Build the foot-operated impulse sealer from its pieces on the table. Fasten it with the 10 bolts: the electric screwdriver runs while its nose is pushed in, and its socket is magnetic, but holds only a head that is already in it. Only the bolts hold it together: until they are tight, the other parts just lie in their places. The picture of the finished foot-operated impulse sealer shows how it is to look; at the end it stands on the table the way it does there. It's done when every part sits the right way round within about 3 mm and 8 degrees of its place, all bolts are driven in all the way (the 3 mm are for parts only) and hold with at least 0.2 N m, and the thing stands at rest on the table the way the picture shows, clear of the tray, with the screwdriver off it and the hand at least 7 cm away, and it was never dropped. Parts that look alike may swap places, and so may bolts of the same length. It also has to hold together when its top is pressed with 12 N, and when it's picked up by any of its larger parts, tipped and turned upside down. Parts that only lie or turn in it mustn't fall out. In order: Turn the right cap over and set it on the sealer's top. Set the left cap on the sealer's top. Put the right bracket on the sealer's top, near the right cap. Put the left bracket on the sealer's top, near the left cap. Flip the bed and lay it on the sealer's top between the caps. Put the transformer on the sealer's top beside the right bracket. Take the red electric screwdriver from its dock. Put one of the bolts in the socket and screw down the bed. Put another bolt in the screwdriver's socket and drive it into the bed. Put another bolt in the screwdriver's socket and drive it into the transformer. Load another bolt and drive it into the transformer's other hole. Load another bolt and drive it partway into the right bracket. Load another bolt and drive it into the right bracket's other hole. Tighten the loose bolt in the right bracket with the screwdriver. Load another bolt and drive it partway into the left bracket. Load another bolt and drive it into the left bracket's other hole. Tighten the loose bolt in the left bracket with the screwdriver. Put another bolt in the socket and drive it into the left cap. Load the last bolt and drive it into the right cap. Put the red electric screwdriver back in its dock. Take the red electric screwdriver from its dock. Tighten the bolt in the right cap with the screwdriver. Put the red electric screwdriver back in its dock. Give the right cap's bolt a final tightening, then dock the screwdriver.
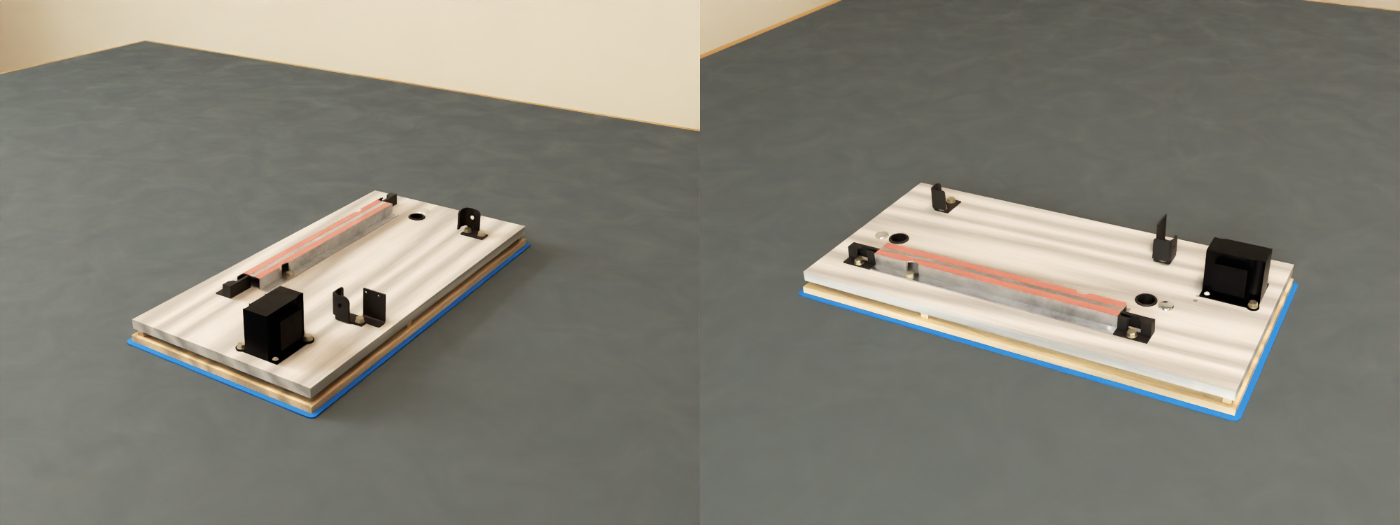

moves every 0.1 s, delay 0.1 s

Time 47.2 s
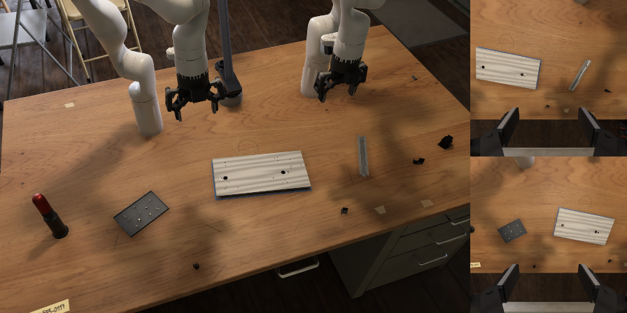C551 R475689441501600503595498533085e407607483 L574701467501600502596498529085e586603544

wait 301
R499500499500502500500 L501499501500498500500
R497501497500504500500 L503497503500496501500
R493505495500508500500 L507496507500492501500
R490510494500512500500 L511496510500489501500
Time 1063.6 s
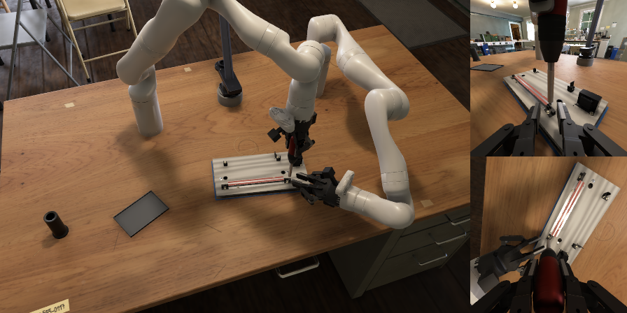C551 R542731448498600501444498583032e472624473 L549765445421521558559500581026e608702464

hold
hold
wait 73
R500501500
R500503500
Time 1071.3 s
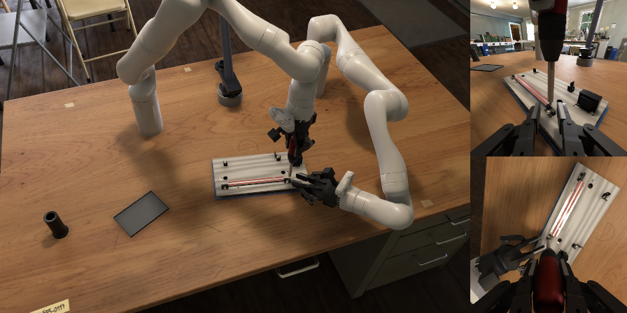C551 R542731448498600501444498583032e472624473 L549766445421521558559500580026e608703464

R498506499
R497508498
R497509498
R498508499
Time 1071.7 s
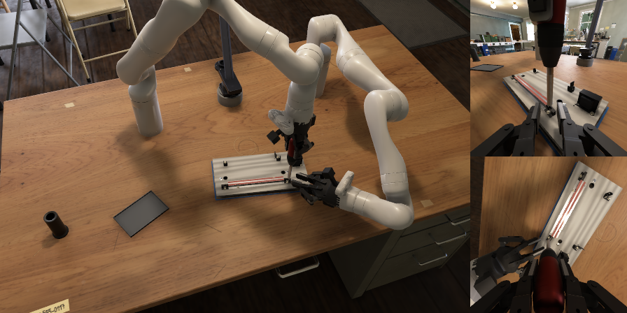C551 R541733448498600501444498583032e472625472 L549766445421521558559500580026e608703464

R499506500
R499505500
R500504500
R500503500
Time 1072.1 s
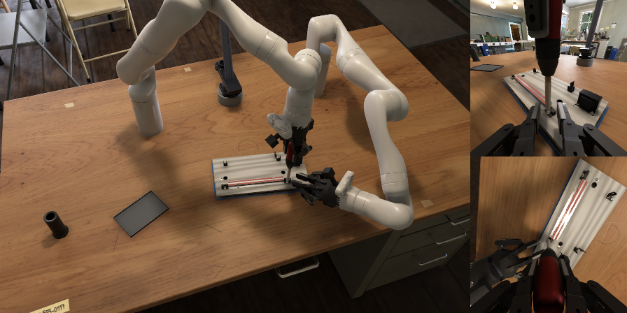C551 R541737447498600501444498583032e473625471 L549766445421521558559500580026e608703464

R500502500
R500501501
hold
hold
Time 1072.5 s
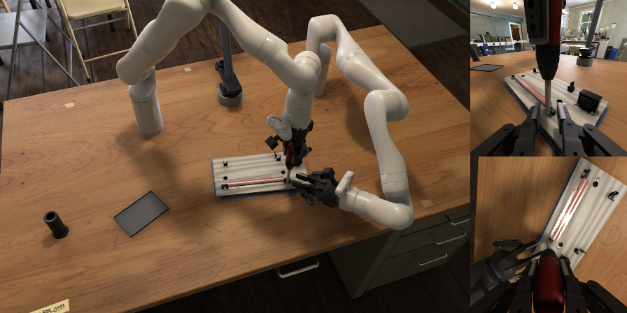C551 R541738448498600501444498583032e473626471 L549766445421521558559500580026e608703464

R501500500
hold
R501501501
R500500502
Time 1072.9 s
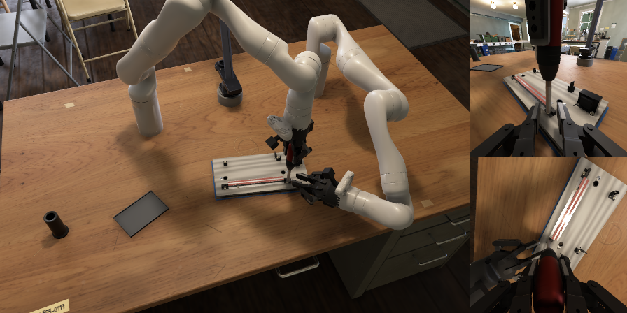C551 R541738448498600501444498583032e473626471 L549766445421521558559500580026e608703464

R499500501
R499501499
hold
R501501498
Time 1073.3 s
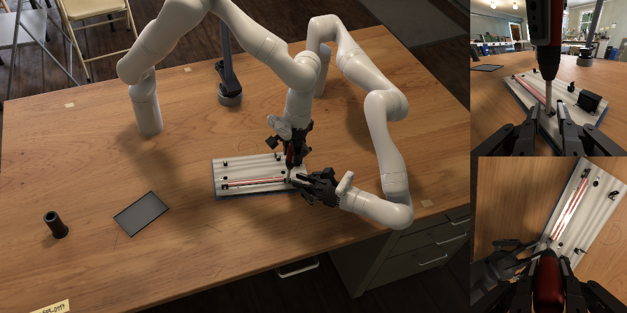C551 R541738448498600501444498583032e473626472 L549766445421521558559500580026e608703464

hold
R501501501
R500501502
R499501502
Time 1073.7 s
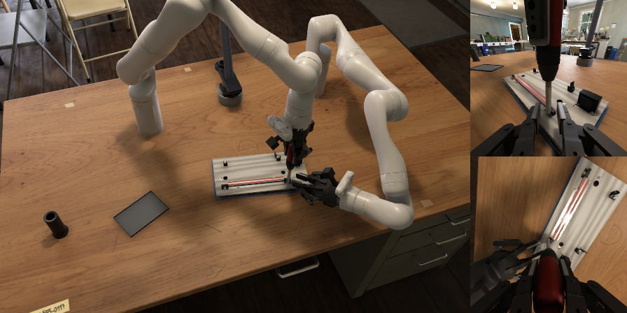C551 R541738448498600501444498583032e474626471 L549766445421521558559500580026e608703464

R498501501
R499501499
R500502499
R500503499
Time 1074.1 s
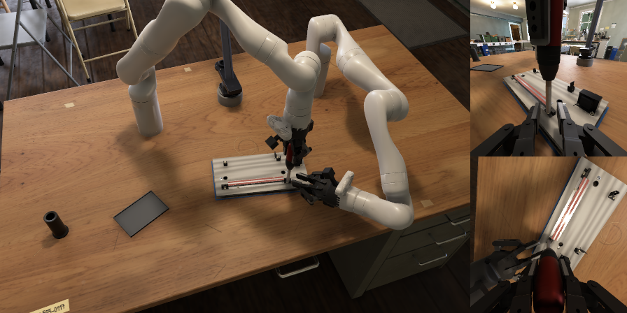C551 R541738448498600501444498583032e473626472 L549766445421521558559500580026e608703464

R500504500
hold
R500505500
R499506500
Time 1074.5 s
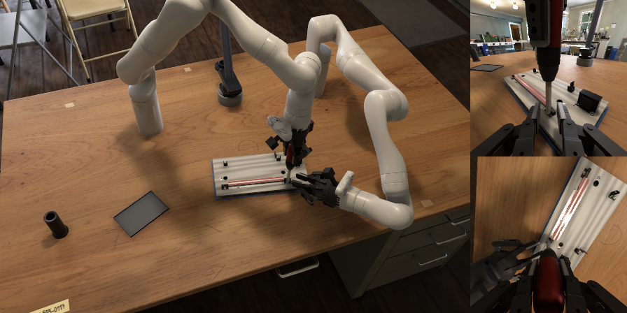C551 R541739448498600501444498583032e474626471 L549766445421521558559500580026e608703464

R499507500
hold
R500506500
R500505500500501500500
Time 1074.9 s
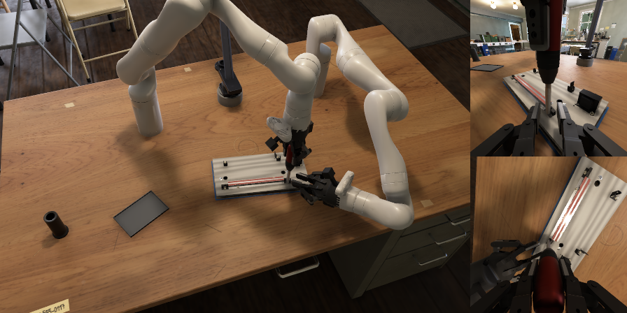C551 R541740448498600501443498582032e474626471 L549766445421521558559500580026e608703464

hold
hold
R500505500
hold
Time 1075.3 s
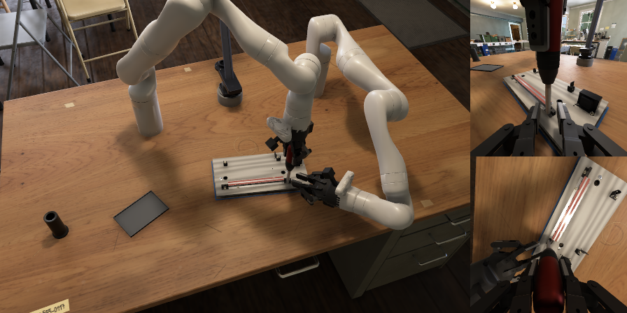C551 R541740448498600501444498583032e474626471 L549766445421521558559500580026e608703464

R500506500
hold
hold
hold
hold
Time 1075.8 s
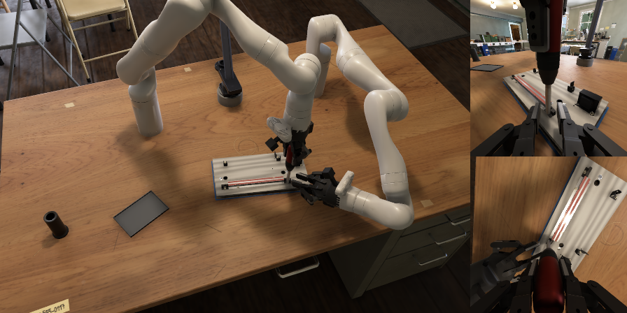C551 R541740448498600501444498583032e474626471 L549766445421521558559500580026e608703464

R500505500
R500503500
R500501501
R500500501
R500500501
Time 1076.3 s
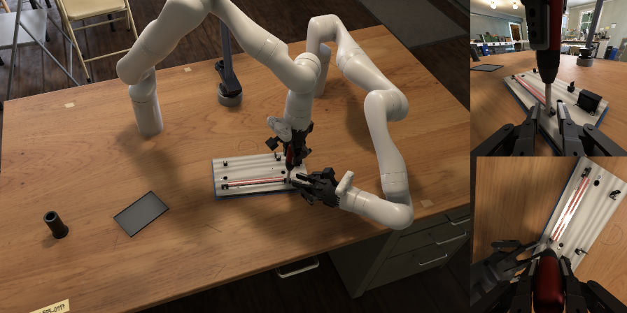C551 R541739448498600501444498583032e474626471 L549766445421521558559500580026e608703464

hold
R500501500
hold
hold
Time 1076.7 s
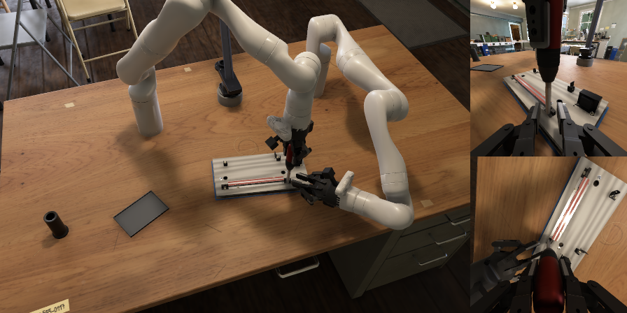C551 R541739448498600501444498583032e474626472 L549766445421521558559500580026e608703464

hold
hold
hold
hold
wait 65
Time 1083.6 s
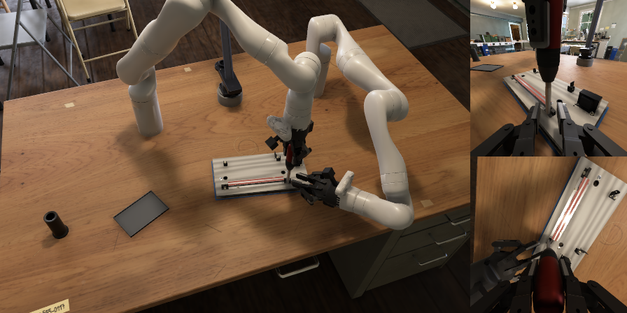C551 R541739448498600501444498583032e474626472 L549766445421521558559500580026e608703464

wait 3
L498501500
L496501501
L494501504
L493501505
L492502506
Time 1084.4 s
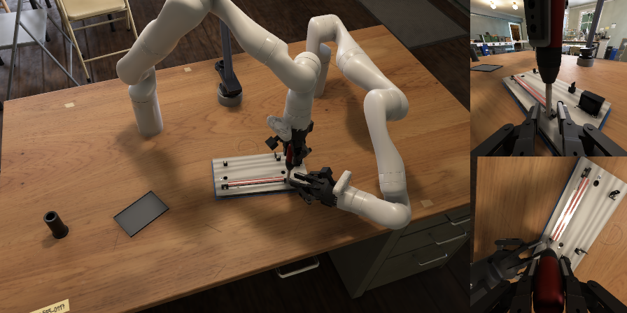C551 R541739448498600501444498583032e474626472 L547766446421521558559500580026e608702464

L491503506
L492502505
L494501504e495493499
L495501503
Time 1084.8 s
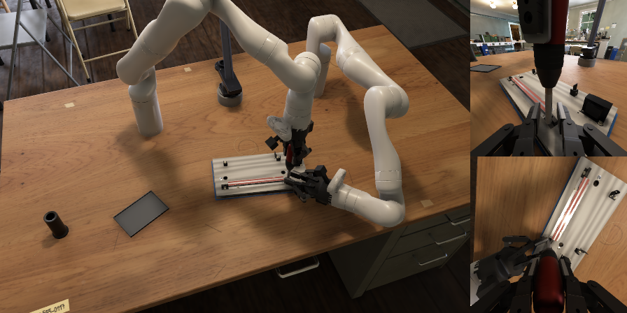C551 R541739448498600501444498583032e474626472 L543767449421521558559500580026e607700464

L496501503
hold
L499500501
hold
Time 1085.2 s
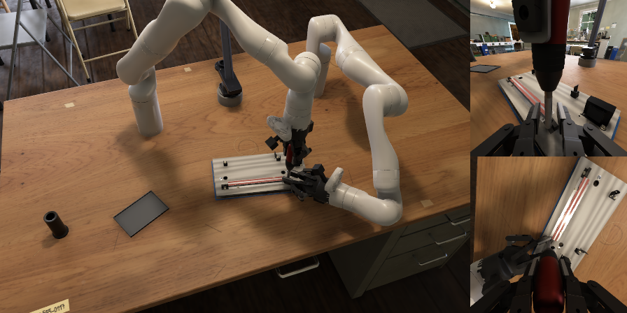C551 R541739448498600501444498583032e474626472 L542767450421521558559500580026e606698463

hold
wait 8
L500500500500500500474
hold
hold
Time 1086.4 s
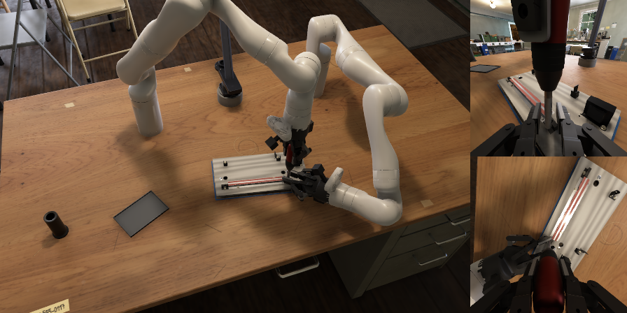C551 R541739448498600501444498583032e474626472 L542767450421521558559500580014e606698463

hold
hold
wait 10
R500502500500494500500e499502494 L500500500500498500500
R500502500500487500500 L500500500500495500500
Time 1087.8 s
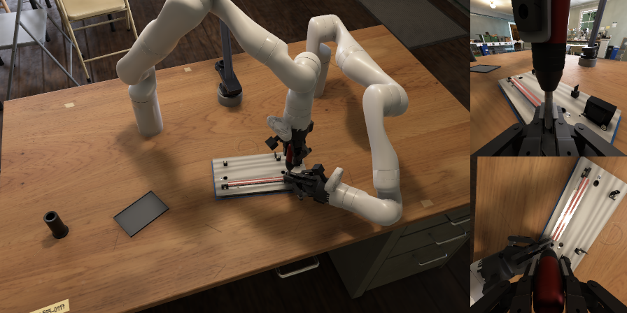C551 R541739448498600501444498583032e474626472 L542767450421521558559500580009e606698463

R500502500500479500500e496505486 L500500500500493500500
R501502500500473500500e493508478 L501500500501493500500
R501502499501470500500 L501500500501493500500
R500502499501470500500 L501500500501493499500
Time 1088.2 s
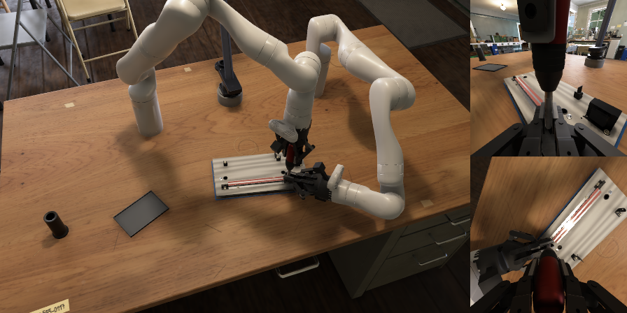C551 R541739447497600500423498564033e472628466 L542767450416521550552501586009e610693465

R500502500500470500500 L501500500501493499500
R500501500500470500500e496505488 L501500500500493499500
R501502500500470500500 L501499500501493500500
R500502500500470500500 L501499500501493500500
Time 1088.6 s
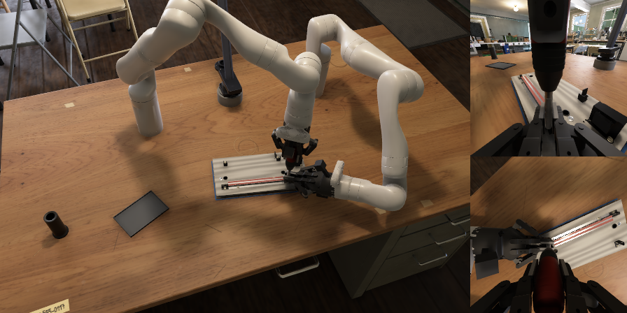C551 R541739447497600499403498524032e470630461 L541767450411521541542501591009e615687468

R500502500500471500500 L501499500501493500500
R500501500500471500500 L501499500501493499500
R501502500500470500500 L501500500501493500500
R501502500500470500500 L501500500500493500500
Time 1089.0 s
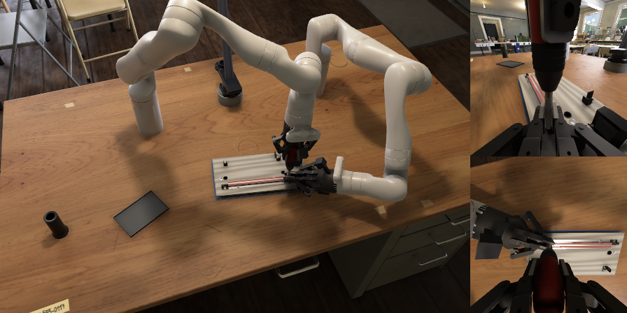C551 R541739446498600498402498481032e469632457 L541767450407521531532501595009e619683471

R500502500500470500500e497508488 L501500500501493500500
R500501500501470500500 L501500500501492499500
R500501500501470500500 L501500500501492500500
R500502500500470500500 L501500500501492500500
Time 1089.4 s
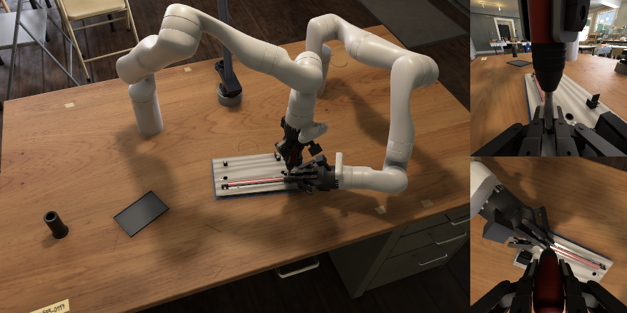C551 R542739446499600497420498441032e468635453 L541767450404521520521501598009e624680474

R500502501500470500500e496512484 L501500500500492500500
R500502501500472500500e495517479 L501500500500493500500
R500502500501479500500 L501500500501496500500
R500502499501487500500
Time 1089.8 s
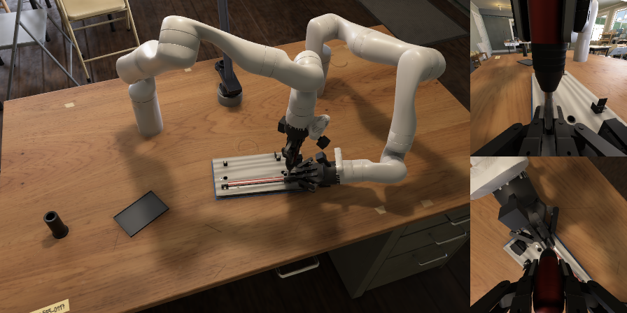C551 R542739446500600496452497412032e467639448 L540767449403521508509501600009e628677477

hold
R499501500500498500500
hold
hold
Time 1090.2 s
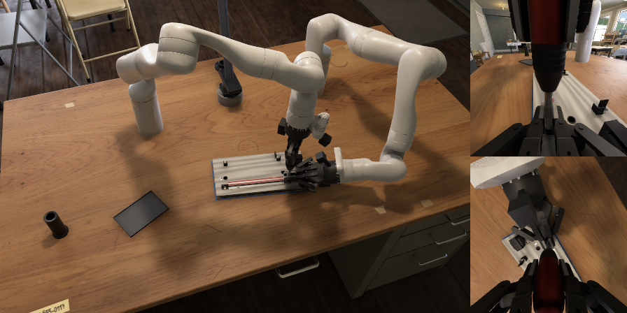C551 R542739446500600497462498407032e467641446 L540767449402521507508500600009e629677477

hold
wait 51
R500501501
R499500501
L501499500
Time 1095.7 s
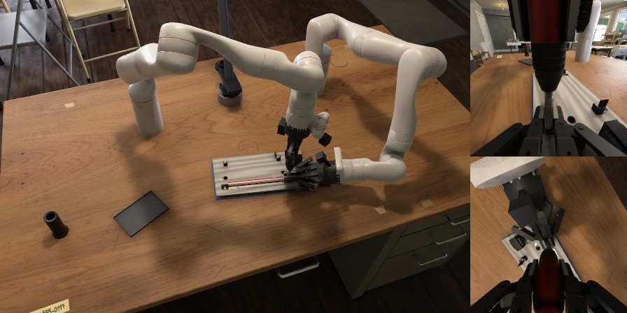C551 R542739446501600497463498407032e467641446 L540767449402521507508500600009e628676477

R499499501
R500498500500500500500 L501498500
R500497500 L501497500
R500496500 L501496500
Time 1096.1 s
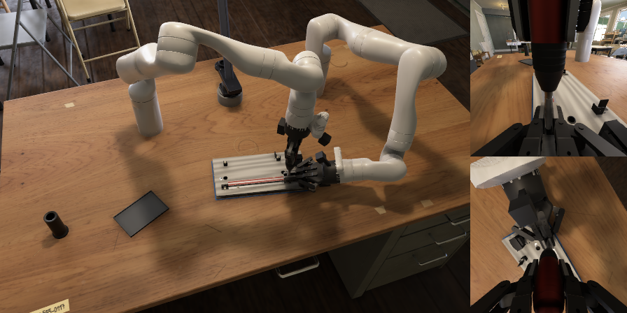C551 R542739446501600497463498407032e466640446 L540767449403521507508501600009e628676477

R500495500 L501495500
R500496500 L501496500
L500498500
hold
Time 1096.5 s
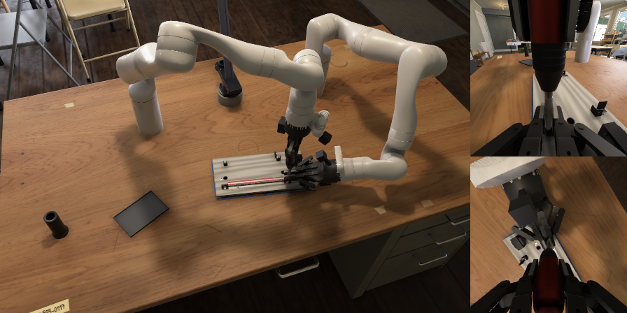C551 R542737446501600497463498407032e466640446 L540766450403521508508500600009e628675478

hold
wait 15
R500499500499505500500
R500500500499512500500
R500500500500517500500
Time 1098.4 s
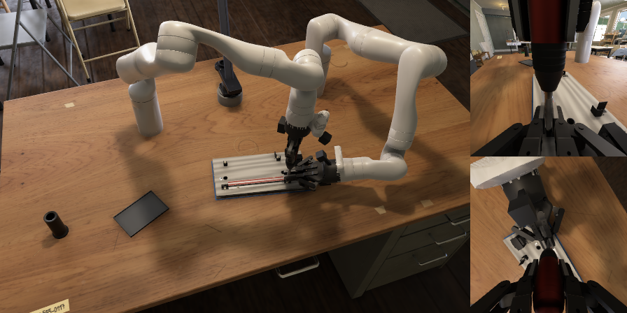C551 R542737446501600497460498408033e466640447 L540766450403521508508500600009e628675478

R500500500500519500500
R500500500499519500500
R500499500499518500500
R500499499500518500500
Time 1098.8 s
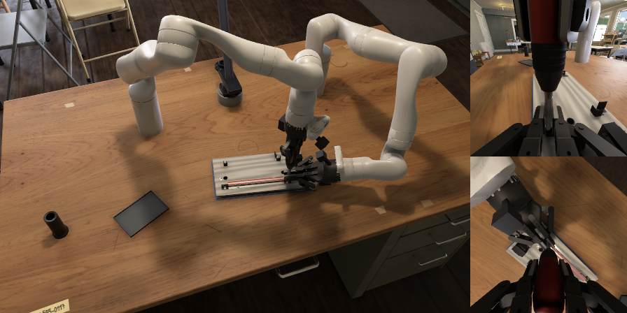C551 R542738446500600497437498422033e467638449 L540766450403521508508501600009e628675478

R500499499500518500500
R500500500499518500500
R499500500499519500500
R499500500499519500500
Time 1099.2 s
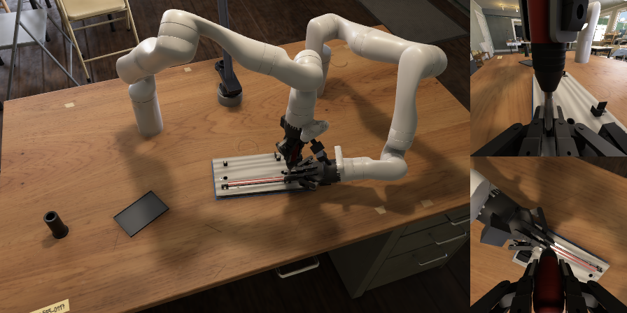C551 R542737446499600497419498442033e467636451 L540766450403521508508501600009e628675478

R499499500500518500500
R499499500500518500500
R500500499499519500500
R500500500499519501500
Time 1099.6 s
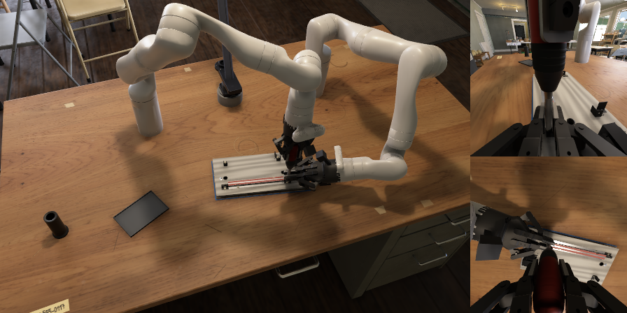C551 R541737446499600498406498467033e467634454 L540766450403521508508500600009e628675478

R500500500500518501500e502499502
R499499499500513500500
R500500499500506500500
hold
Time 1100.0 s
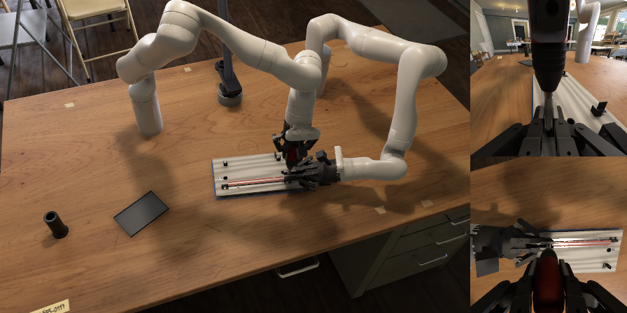C551 R541738446498600498400498491032e468633455 L540766450402521508508500600009e628675478

R500500500
hold
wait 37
R500499500 L500500500500500500515
hold
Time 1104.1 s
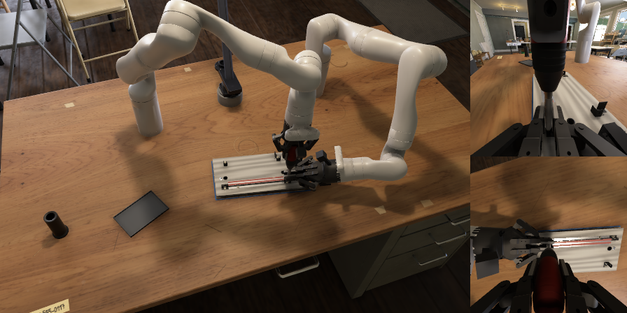C551 R541738446498600498400498493032e468633455 L540766450402521508508500600009e629675478

hold
hold
hold
hold
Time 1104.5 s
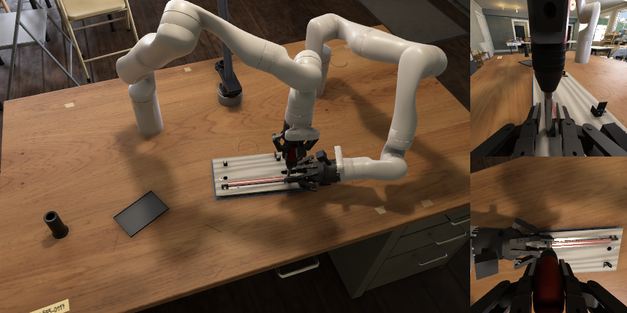C551 R541738446498600498400498493032e468633456 L540766450402521508508500600025e629675478

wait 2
L501500500
hold
L503499500
L505498500
L508498499500501500500
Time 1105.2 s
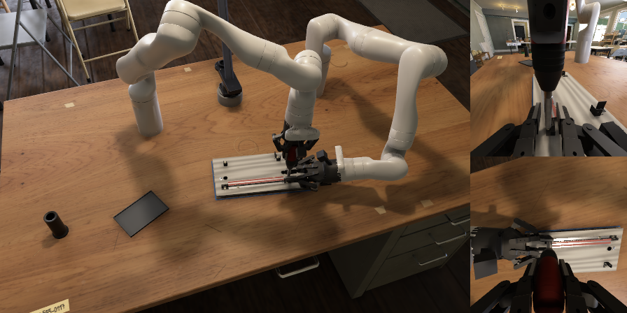C551 R541738446498600498400498493032e468633456 L541766450402521508508500600025e629675478

L511498498500503499500
R500498500 L513498497500506499500
R500496500 L512498496500509499500
R500495500500498500500 L509501496500513499500
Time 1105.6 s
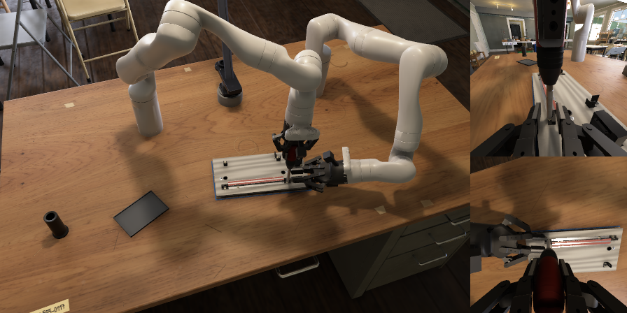C551 R541737446498600498400498493032e468633456 L546765448403522513514501599025e629675478

R500494500500496500500 L506502495500517500500
R500496499500492500500 L502502495500519500500
R500497499500489500500 L498503496501520500500
R500498500500486500500 L496503495500519500500
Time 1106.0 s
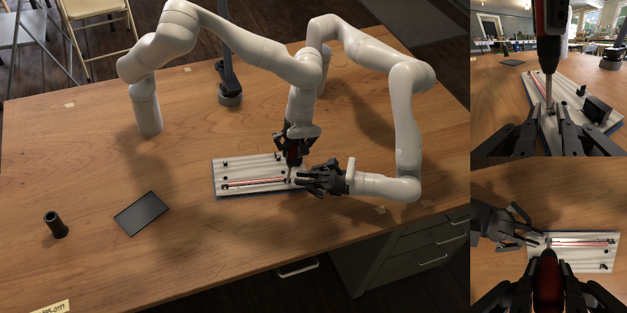C551 R541735446498600498401498484032e467632456 L550765447410523536537500593025e622684472

R500499500500483500500 L496504496500517500500
R501499500500482500500 L497503497500513500500
R501500500500482500500 L497502499501510500500
R501499500500482500500 L498501500500506501500
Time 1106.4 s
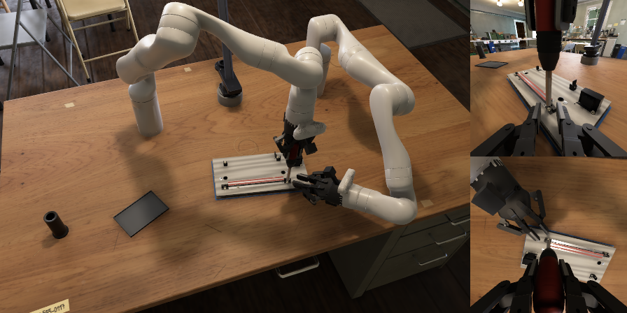C551 R541735446499600497408498460032e467634454 L549767445420523555556500583025e611699465

R500499500500482500500 L498500500
R500499500500482500500e498506492
R500499500500482500500
R500500500501482500500
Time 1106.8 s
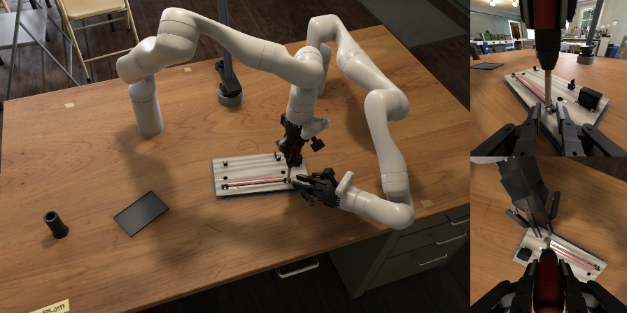C551 R542735446499600497423497437032e467635452 L549767445421523558559501581025e608703464

R501499500501481500500
R500500500500481500500
R500499501500482500500
R500500501500482500500
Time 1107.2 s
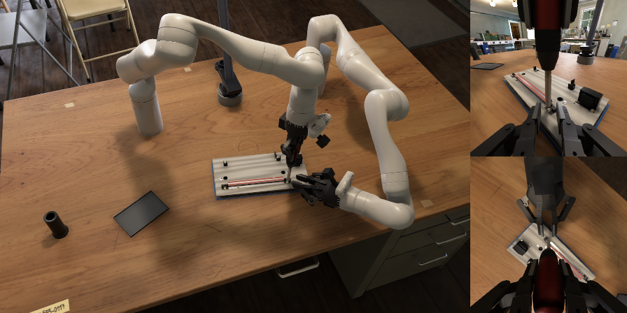C551 R542735446500600497443498418032e466637449 L549767445421523558559501581025e608703464

R500499501500482500500
R500499500500482500500
R500499500500482500500
R501499500500482500500
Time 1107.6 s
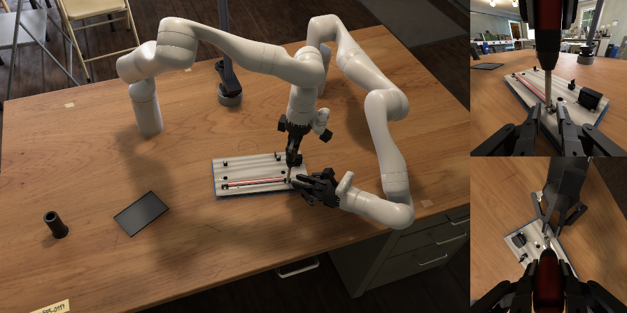C551 R542735446501600497468498405032e466638448 L549767445421523558559501581025e608703464

R501499500500481500500e499506493
R500499501500481500500
R499500501500482500500
R500499501500482500500
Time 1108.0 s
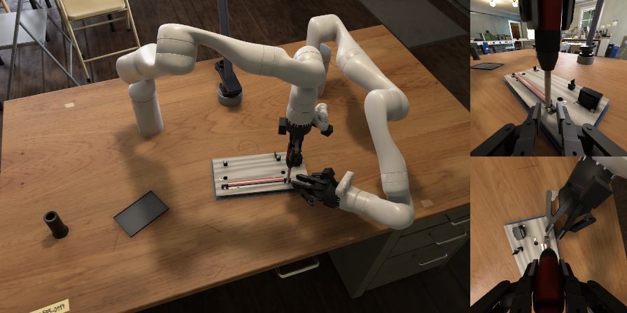C551 R543735446502600497495497400032e466641445 L549767445421523558559501581025e608703464

R500500500500482500500
R500499500500482500500
R500499500500482500500
R500499500500483500500
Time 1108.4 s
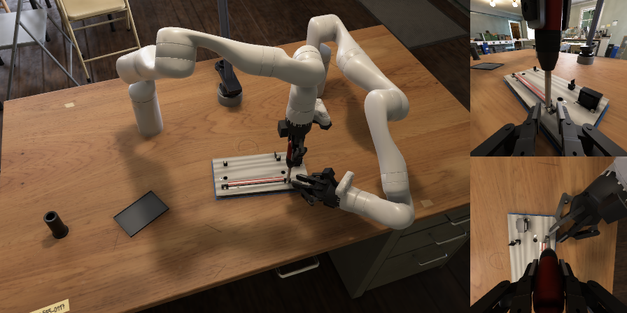C551 R543735446502600498523497403032e466642444 L549767445421523557559501581025e608703464

R500499500500485500500
R500499500500488500500e500506495
R500499501500491500500
R500500500500495500500
